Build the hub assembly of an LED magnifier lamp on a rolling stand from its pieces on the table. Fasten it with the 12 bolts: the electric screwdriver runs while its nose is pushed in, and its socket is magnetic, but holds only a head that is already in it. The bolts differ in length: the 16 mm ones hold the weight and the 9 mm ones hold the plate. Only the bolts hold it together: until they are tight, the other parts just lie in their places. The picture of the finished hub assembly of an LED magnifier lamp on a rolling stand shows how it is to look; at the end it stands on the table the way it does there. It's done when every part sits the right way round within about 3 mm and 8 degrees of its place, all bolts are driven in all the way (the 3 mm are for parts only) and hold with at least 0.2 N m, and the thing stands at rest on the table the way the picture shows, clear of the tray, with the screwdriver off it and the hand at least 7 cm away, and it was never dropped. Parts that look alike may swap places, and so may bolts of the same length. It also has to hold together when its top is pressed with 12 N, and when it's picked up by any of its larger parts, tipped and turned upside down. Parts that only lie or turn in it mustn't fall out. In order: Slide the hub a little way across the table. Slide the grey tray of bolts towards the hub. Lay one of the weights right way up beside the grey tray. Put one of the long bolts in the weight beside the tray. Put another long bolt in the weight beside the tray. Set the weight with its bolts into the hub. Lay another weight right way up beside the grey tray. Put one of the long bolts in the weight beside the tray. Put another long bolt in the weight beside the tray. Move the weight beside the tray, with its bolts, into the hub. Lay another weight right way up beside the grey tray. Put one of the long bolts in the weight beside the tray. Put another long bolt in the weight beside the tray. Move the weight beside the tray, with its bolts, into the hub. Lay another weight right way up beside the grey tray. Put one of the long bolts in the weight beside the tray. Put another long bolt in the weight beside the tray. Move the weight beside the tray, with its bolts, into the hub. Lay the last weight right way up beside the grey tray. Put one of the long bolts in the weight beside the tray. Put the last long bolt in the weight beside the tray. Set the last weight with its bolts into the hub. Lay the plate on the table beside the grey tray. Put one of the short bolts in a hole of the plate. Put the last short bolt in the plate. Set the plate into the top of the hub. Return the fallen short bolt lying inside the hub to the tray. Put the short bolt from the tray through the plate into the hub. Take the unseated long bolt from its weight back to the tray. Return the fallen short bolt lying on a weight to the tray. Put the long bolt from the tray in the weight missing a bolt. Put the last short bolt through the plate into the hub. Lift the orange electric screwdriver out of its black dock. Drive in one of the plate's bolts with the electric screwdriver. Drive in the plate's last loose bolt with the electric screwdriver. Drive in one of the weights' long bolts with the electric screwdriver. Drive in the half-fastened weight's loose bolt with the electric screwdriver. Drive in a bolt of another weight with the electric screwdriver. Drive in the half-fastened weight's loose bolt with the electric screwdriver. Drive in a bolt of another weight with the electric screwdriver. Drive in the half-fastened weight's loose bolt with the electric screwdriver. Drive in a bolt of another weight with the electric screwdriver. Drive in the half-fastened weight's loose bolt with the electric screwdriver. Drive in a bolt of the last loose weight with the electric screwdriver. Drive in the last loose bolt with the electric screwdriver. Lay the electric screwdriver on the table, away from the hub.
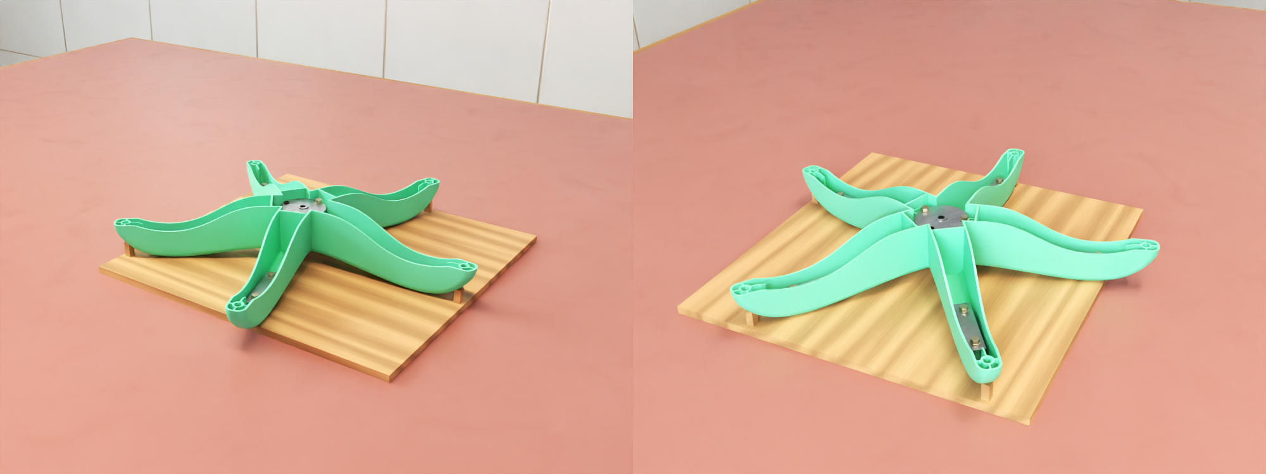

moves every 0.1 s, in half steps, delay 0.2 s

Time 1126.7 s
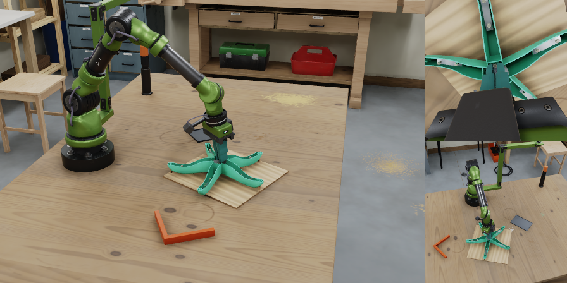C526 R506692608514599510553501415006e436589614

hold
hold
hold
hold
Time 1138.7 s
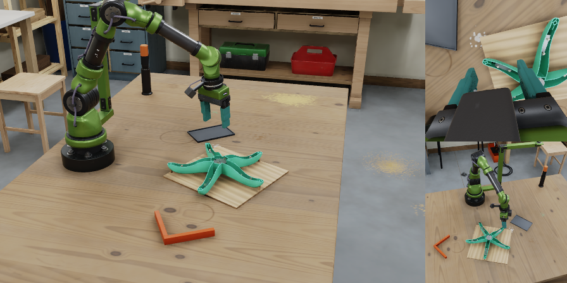C526 R500675646510599513577500436071e425580629

R455480593519472489500
R453480591521472490500
R453480591523472491500
R453478591523472491500
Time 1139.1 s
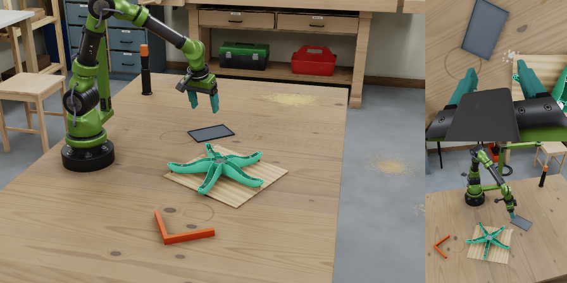C526 R492672665514595527588500452071e418577631

R452478590523472491500
R452478590523470494500
R453478591522470496500
R452478593524472497500
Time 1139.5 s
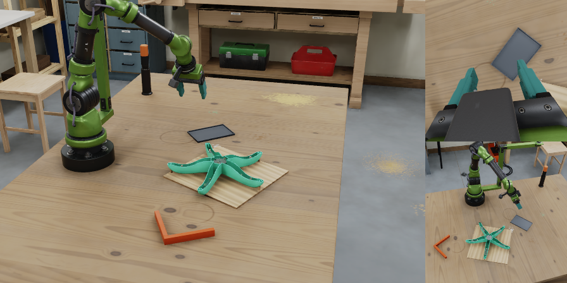C526 R479666688512587548597500474071e411575635

R453478596523472498500
R454478594523472498500
R455478595523474501500
R457478596522474503500
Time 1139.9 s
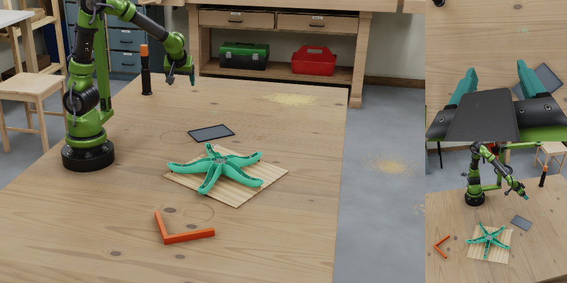C526 R469662708502578563600501496071e413576635

R457480596521474502500
R458480595521476502500
R459482593519478503500
R459482593517480504500
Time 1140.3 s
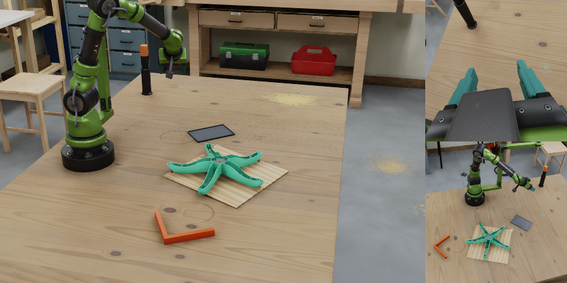C526 R460658727489568573599501514071e422578635

R458482595517480504500
R458482595517480504500
R461484594516482506500
R459486593514482504500
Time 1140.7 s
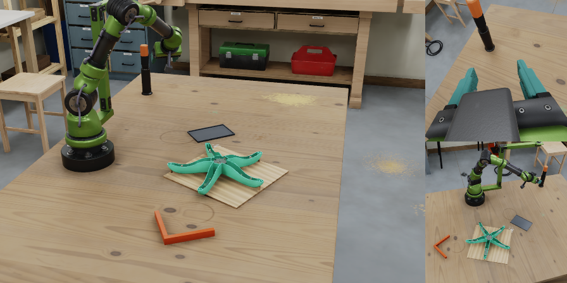C526 R449653750473556578595500532071e438587643

R459486590514482504500
R462486585513486506500
R469490571509490504500
R476494551506492502500
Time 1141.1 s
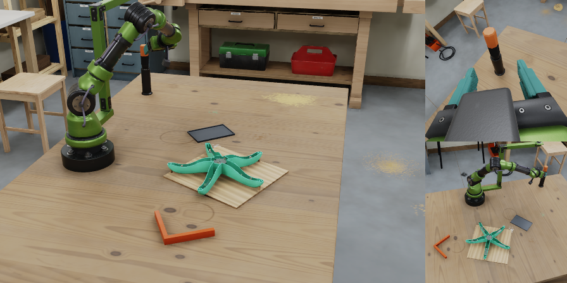C526 R441650768461547579590500544071e445594653

R488498526503496502500
hold
hold
R502500501
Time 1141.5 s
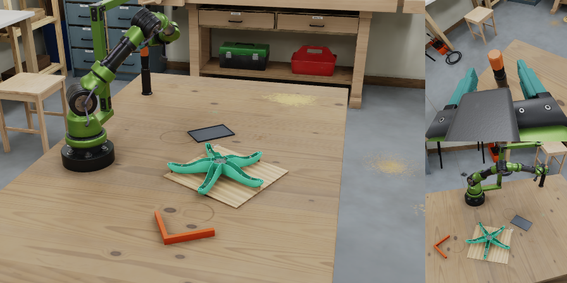C526 R435648780455542579587500550071e447599662

hold
hold
hold
hold
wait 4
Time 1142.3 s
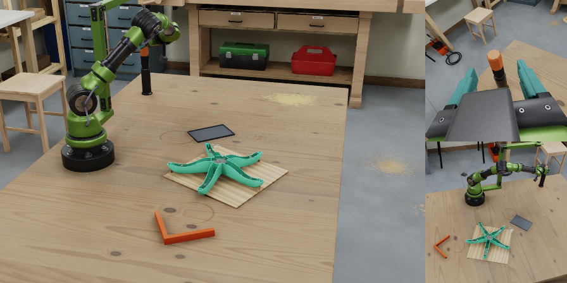C526 R436648780455542579587500549071e447599662

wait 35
R499502502500496500485
R497502508500490500500
R497504515500482500500
R494506523500472500500
R491510528500468500500
R486514532500470500500
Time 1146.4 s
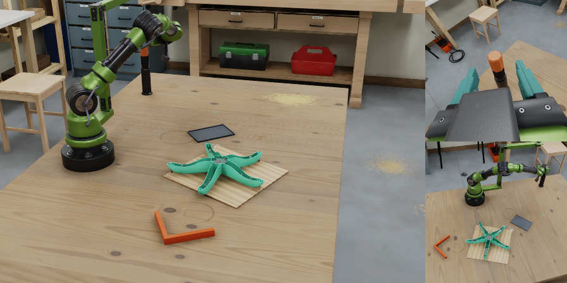C526 R435649782449542575583500556059e448602665

R481518533500476500500
R472520534500486500500
R469520532
R474516524
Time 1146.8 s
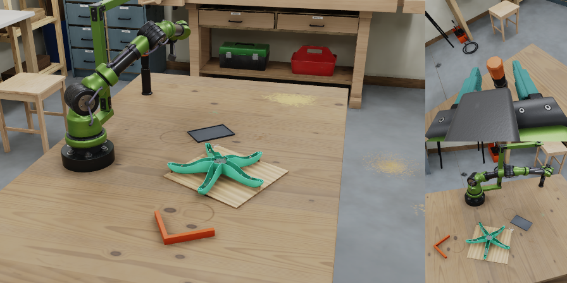C526 R432652788434542562568500573056e449614679

R484510516
hold
R499500502500500500460
R500498500500500500460
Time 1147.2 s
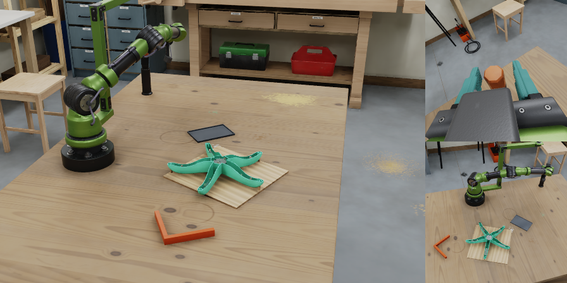C526 R426655794433542560567500574056e446618684

R500500500500500500460
hold
R498500499502500501460
R500500500500500500490
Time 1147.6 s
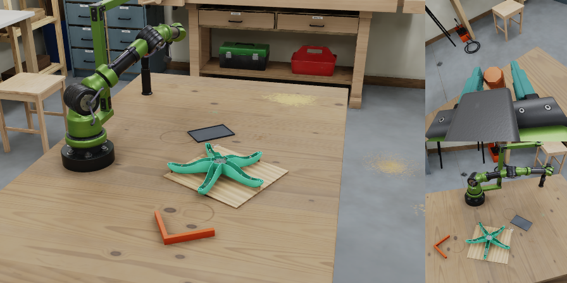C526 R426655794433542561567500574043e446618684

R500500500500500500490
R500500500500500500490
hold
hold
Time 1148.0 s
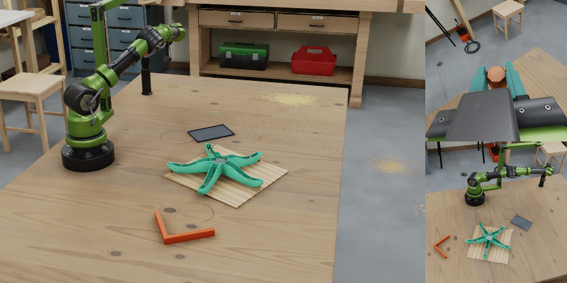C526 R426655794433542561567500574034e447618684

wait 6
Re513512494
hold
hold
hold
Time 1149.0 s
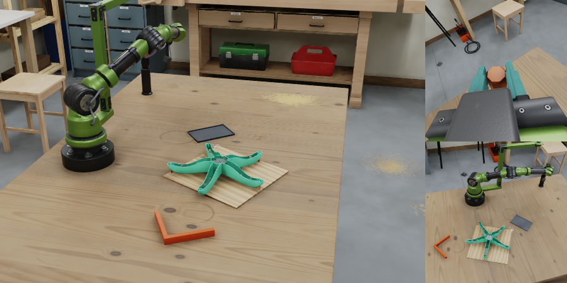C526 R426655794433542561567500574034e448620684

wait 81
R500500500500500500515
R500500500500500500507
hold
hold
hold
hold
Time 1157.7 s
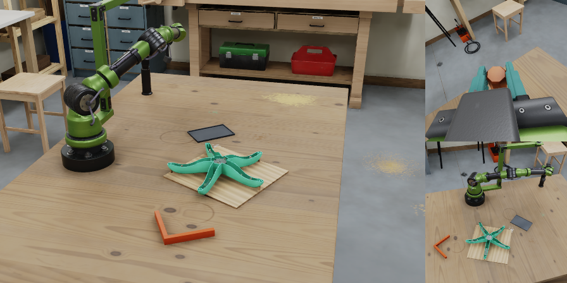C526 R426655794433542561567500574041e448620684

R500500500500502500500
R500500500500506500500
R500500500500510500500
R500500500500514500500
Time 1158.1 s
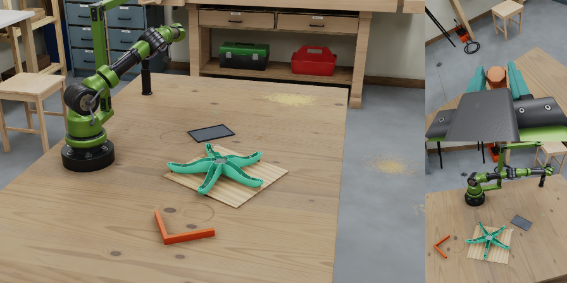C526 R426655794433542561568500574040e448619683

R502498501500516500500
R502498501500514500500
R500500500500512500500
R500500500500508500500
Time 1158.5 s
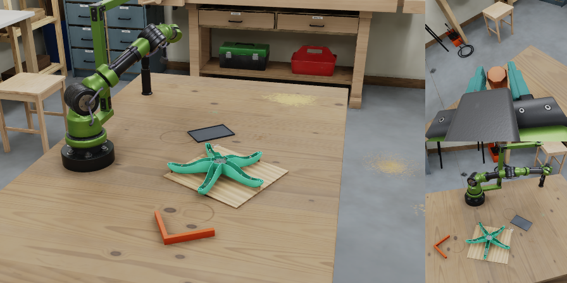C526 R427655794440542568575500566040e449616680

R500500500500506500500
hold
R500500500500500500460
hold
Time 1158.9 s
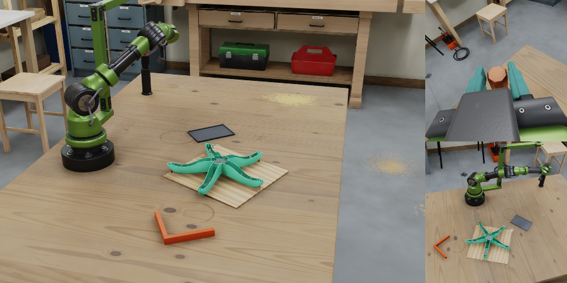C526 R427655794444542572579500561040e449613677

hold
hold
hold
hold
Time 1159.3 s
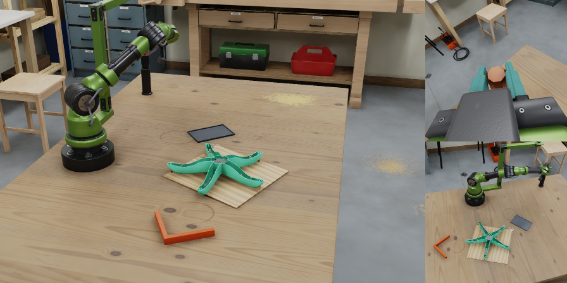C526 R427655794444542572579500562033e449613677

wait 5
Re513514494
hold
hold
hold
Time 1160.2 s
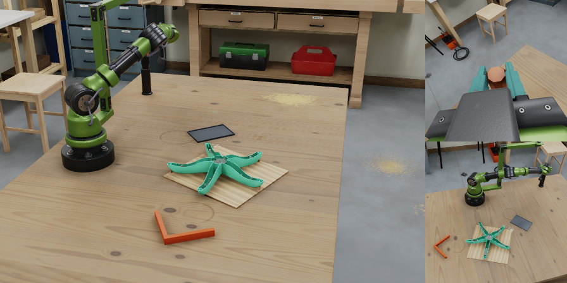C526 R427655794444542571579500562033e451615677

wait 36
R500502500500500500514
R500502500500500500509
hold
hold
hold
hold
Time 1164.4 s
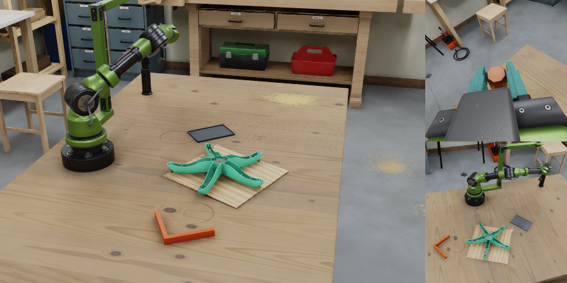C526 R427655794444542571579500562043e451615677

R500498500
R502498497
R504498493
R504500493
R503500495
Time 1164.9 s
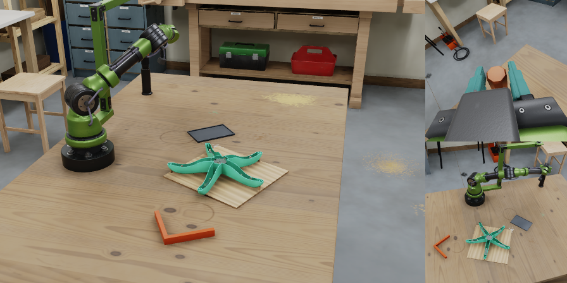C526 R427655794444542571579500562041e451615677

hold
hold
R500500500
hold
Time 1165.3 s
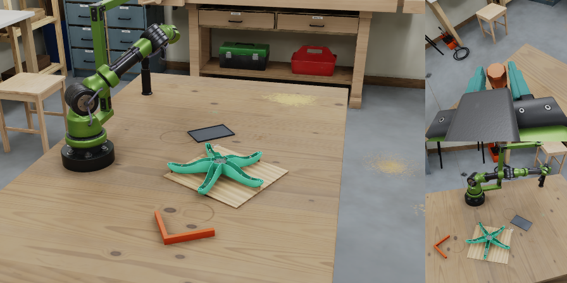C526 R428655793444542571579500562041e451615676

hold
hold
Re509510497
hold
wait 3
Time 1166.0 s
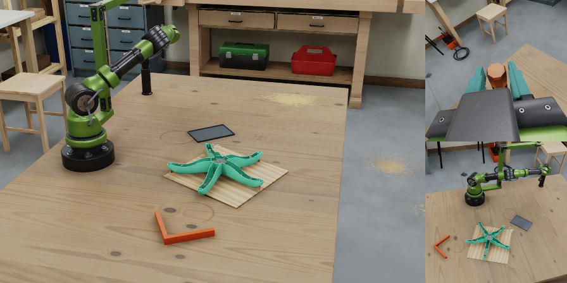C526 R428655793444542571579500562041e453616675

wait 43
R500500500499498502500
R500502500496492502500
R500502500496492502500
R499500502497496501460
hold
hold
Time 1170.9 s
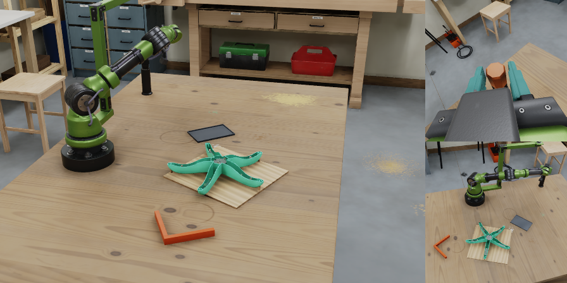C526 R428655793441543568576503565041e452617677

hold
hold
hold
hold
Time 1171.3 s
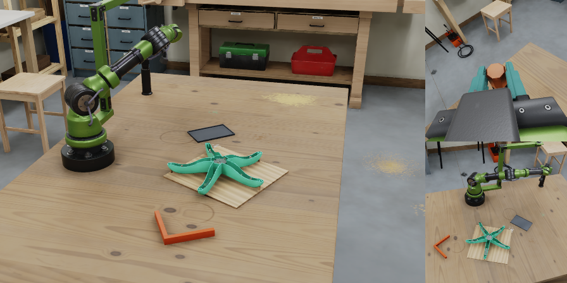C526 R427655793441543568576503565031e452617677

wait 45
R500490500
R500468500
R500442500
R500426500
R500418500
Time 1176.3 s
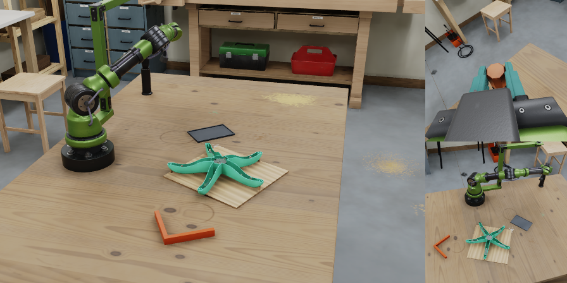C526 R428652793441543568576503565031e451616677

R500418500
R501418498
R504418491502498501500
R508424474502494501500
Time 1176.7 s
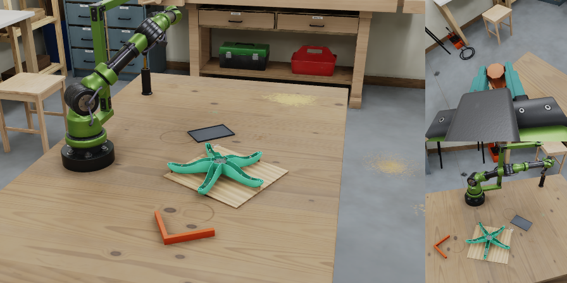C526 R428634793441544568576503565031e445608677

R520438448502488501500
R528454425503480499500
R533470414501478498500
R535484408500476500500
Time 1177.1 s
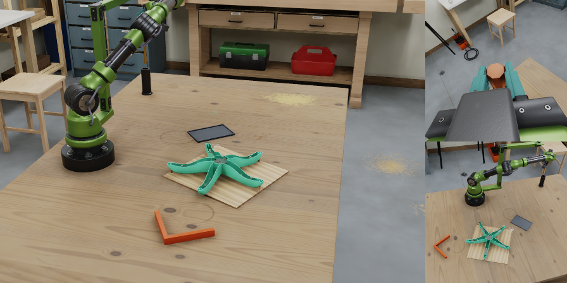C526 R431619784436543564571502570031e445604672

R535494405502474501500
R536500404503476499500
R536500404503476499500
R535502405502474501500
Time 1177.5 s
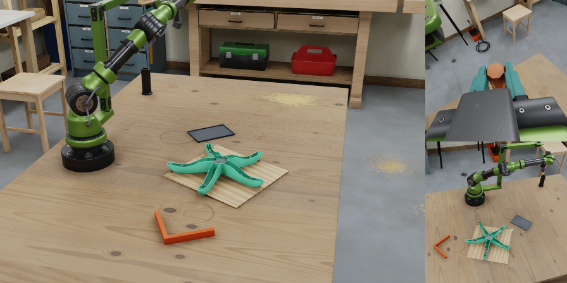C526 R438615767427543553560502580031e449603665

R535506405500474500500
R535518408500476500500
R533542419502478501500
R527564431502482501500
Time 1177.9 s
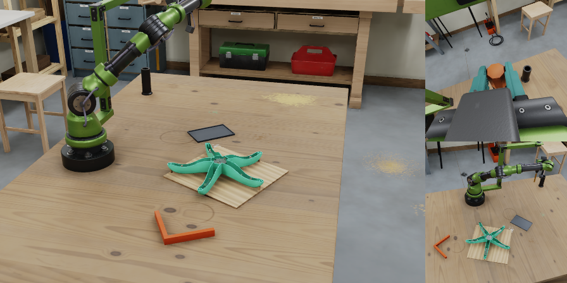C526 R445616746419543540545500589031e454604656

R519578446502486501500
R516588458500488500500
R513592466500490500500
R510586471500492500500
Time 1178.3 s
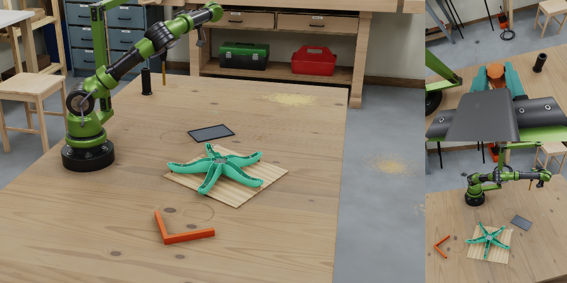C526 R451628731415542530533500594031e459607648

R507576478500494500500
R506564487
R503552495
R501538498
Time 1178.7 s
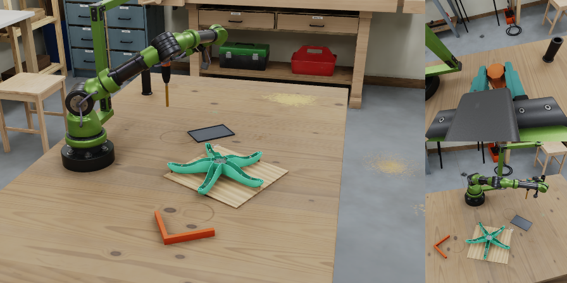C526 R454649724413542524527499596031e464615644

R501524498
R501512498
R500504500
hold
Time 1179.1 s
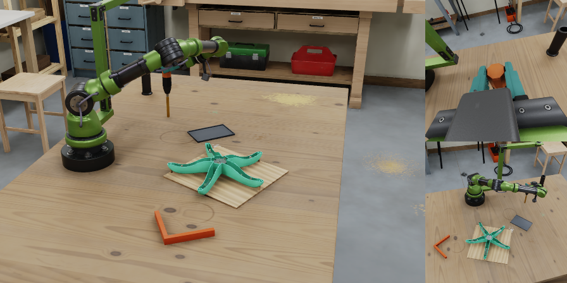C526 R454657724413543524527500596031e466618643

hold
hold
Re505508496
R500500500500500500509
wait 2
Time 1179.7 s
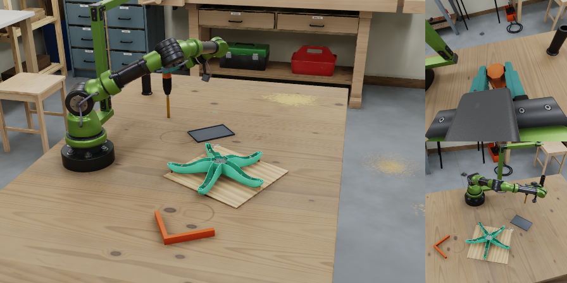C526 R454657724413543524527500596031e466618643

hold
R500502500499500497500
R500502500498500492500
R500502500497500486500
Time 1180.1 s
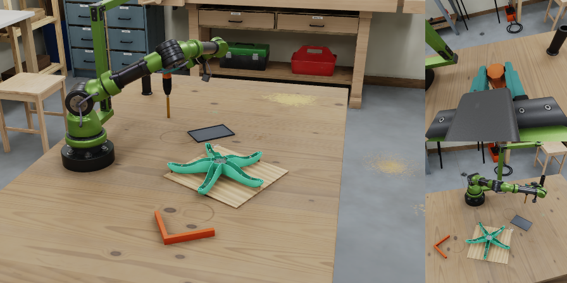C526 R454657724413543524527500596031e466619643

R500504500496500478500
R502504501493500471500
R503504499491500470500
R501502498493500474500
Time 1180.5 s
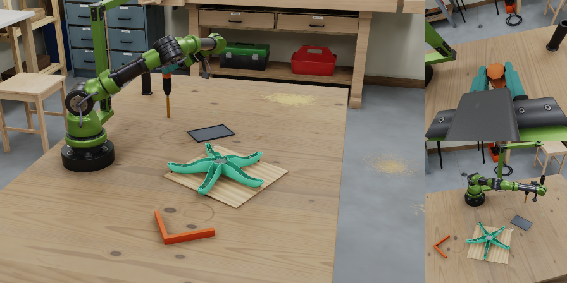C526 R454657724418552523526499596031e464615643

R500500500501500506500
hold
R500500500503500507500
hold
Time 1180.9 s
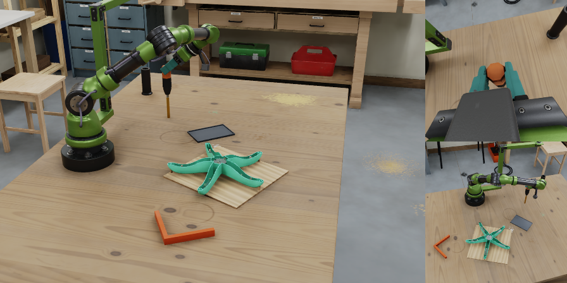C526 R454658723425562521526500596031e461610644

hold
R502498501
R502498501499500497500
R500498500497500491500
R500500500495500482500
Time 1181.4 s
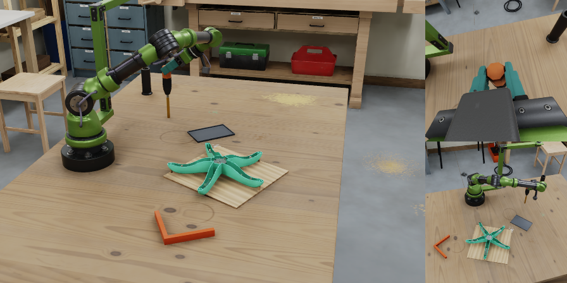C526 R454658724423560522526499596031e462611643

R500502500494500479500
R500502500494500477500
R500504500493500474500
R503502499492500473500
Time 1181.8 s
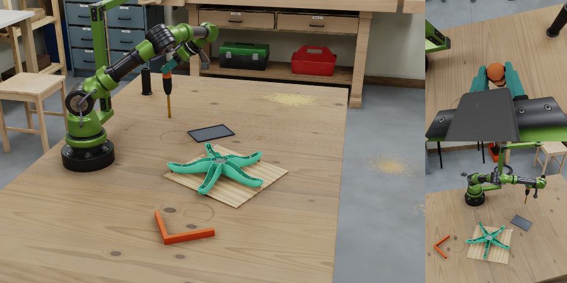C526 R454658724431570519527499596031e458605644

R503502499490498472500
R502502501492500473500
R503502499494500479500
R501500498497500486500
